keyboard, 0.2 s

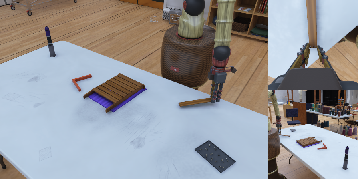R 448 776 1028, 7 100 1, -13 0 99, 30. Base. Camera 828, 0 58 82, 100 0 0

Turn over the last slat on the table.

> a2 r31 w1 i1 l9 x3
